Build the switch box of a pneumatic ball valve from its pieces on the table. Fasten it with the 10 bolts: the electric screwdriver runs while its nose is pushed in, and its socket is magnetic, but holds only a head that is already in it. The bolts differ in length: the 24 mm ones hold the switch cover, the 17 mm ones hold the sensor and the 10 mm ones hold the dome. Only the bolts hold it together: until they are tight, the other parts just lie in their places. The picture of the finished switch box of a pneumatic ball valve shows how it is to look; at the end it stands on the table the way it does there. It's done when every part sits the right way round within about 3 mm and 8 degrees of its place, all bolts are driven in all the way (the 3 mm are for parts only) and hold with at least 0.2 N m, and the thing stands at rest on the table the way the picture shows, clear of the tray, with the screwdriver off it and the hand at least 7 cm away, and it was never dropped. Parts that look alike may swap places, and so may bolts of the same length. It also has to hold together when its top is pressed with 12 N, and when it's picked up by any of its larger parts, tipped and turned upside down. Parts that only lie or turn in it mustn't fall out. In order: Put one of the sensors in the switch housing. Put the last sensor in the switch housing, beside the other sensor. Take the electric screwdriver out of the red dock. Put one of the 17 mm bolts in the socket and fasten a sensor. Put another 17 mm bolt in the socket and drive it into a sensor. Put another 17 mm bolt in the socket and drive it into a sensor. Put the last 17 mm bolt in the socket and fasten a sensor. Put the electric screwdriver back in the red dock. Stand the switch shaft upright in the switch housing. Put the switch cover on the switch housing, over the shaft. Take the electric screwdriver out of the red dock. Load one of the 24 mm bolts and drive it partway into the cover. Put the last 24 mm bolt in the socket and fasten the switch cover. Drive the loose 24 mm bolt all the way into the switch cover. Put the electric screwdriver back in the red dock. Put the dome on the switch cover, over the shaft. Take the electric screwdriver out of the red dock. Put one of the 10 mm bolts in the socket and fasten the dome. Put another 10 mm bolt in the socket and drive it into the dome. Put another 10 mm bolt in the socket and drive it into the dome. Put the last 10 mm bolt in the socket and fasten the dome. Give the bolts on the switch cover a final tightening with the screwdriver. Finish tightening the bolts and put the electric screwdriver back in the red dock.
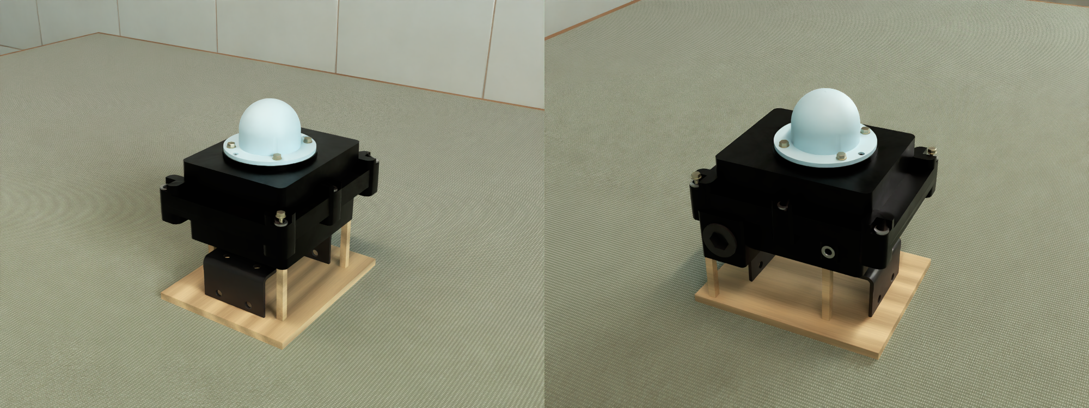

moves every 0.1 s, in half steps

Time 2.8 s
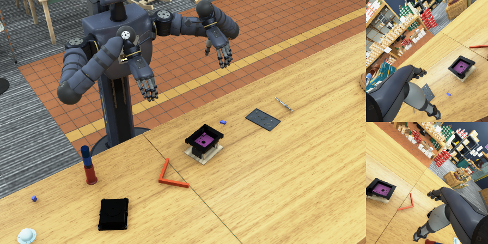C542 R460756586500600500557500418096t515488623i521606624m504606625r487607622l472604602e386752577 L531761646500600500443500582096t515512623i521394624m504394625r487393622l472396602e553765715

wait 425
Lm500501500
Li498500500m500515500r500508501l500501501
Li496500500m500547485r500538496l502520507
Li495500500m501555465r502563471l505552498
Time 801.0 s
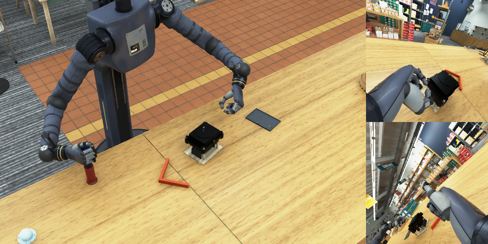C542 R409804559586491550549486414000t567594579i521541580m505538578r489536576l472543577e349813634 L540812617429561465455500590004t518467607i518439608m506457574r490460566l479461560e535797730

Ri502537527m500541533r498540532l497524515
R501500502502500499500t498501500i502534520m500537526r498536524l497521510
Ri501520508m500525510r499520510l498512505
Ri500510502m500512504r499510502l499506502
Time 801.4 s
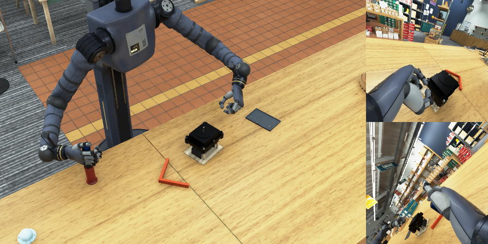C542 R409804559586490550549486414000t565595579i523578604m505580610r487574605l469567590e349813634 L540812617429561465455500590004t518467607i518439608m506457574r490460566l479461560e535797730

R501500502i500504501
R502498499l500501500
R498492487
R494486474
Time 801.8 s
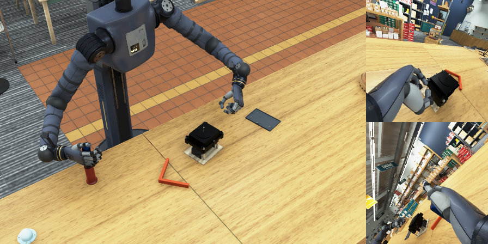C542 R409803557586490550549487414000t565595579i523581605m505584611r486578605l468568591e349813633 L540812617429561465455500590004t518467607i518439608m506457574r490460566l479461560e535797730

R487484458
R480482443
R477478427
R476472421
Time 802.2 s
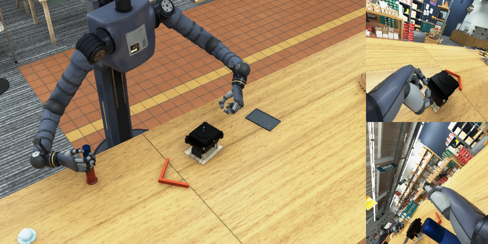C542 R405798543586490550549487414000t565595579i523581605m505584611r486578605l468568591e350809621 L540811617429561465455500590004t518467607i518439608m506457574r490460566l479461560e535797730

R481456432e495464434
R486444451
R492450473
R497464488
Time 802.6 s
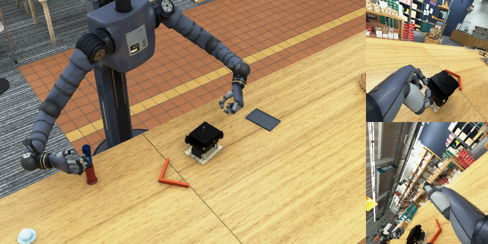C542 R402788534586490550549487414000t565595579i523581605m505584611r486578605l468568591e349803610 L540811617429561465455500590004t518467607i518439608m506457574r490460566l479461560e535797730

hold
R500496500
hold
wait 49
R500502500 L500502500
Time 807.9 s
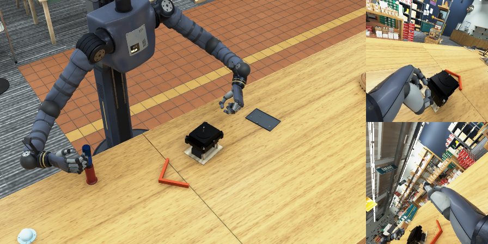C542 R402787534586490550549487414000t565595579i523581605m505584611r486578605l468568591e348802609 L540812617429561465455500590004t518467607i518439608m506457574r490460566l479461560e535797730

R500512500e498512501 L500514500e503510501
R500528500e498530501 L500530500e503528501
R500544500e498546501 L501542502e501544502
R500552500e500554500 L500552500e500554500
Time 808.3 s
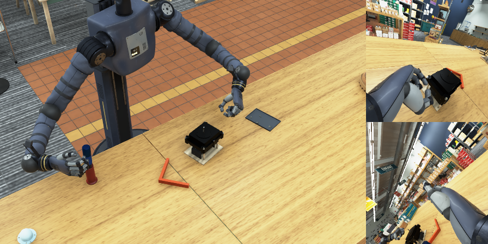C542 R402793534586490550549487414000t565595579i523581605m505584611r486578605l468568591e348808610 L540817617429561465455500590004t518467607i518439608m506457574r490460566l479461560e535802730

R500558500e500560500 L500558500e500560500
R500560500e497564499 L500560500e503564501
R500558500e493566499 L500558500e507564501
R500550500e490562498 L500552500e510560502
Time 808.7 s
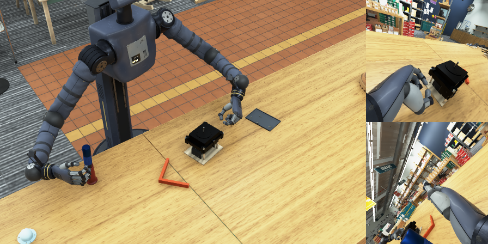C542 R402806534586490550548487414000t565595579i523581605m505584611r486578605l468568591e350819610 L540831617430561465455501590004t518467607i518439608m506457574r490460566l479461560e534814730

R500538500e488554499 L500538500e512550503
R500522500e488540497 L500522500e512536503
L500508500
hold
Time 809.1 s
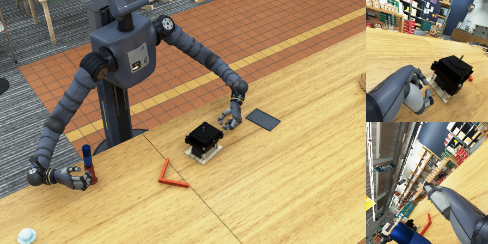C542 R402812534586490550549487414000t565595579i523581605m505584611r486578605l468568591e349827610 L540836617429561465455500590004t518467607i518439608m506457574r490460566l479461560e535821730

hold
hold
R500502500
hold
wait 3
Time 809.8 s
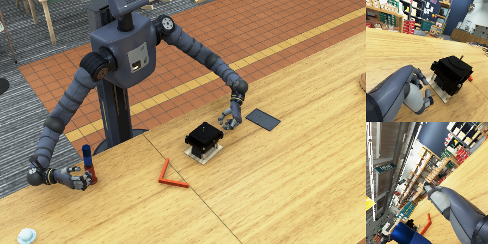C542 R402812534586490550549487414000t565595579i523581605m505584611r486578605l468568591e349826609 L540836617429561465455500590004t518467607i518439608m506457574r490460566l479461560e535821730

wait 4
Rt501499501i500500501
Rt509486510i500504509m500502502r500497500
Rt509455529i500513518m500506506r501486495l501494498
Rt487426541i501524515m501513510r502472483l504482491
Rt447410534i500519509m501519511r503467467l508474478
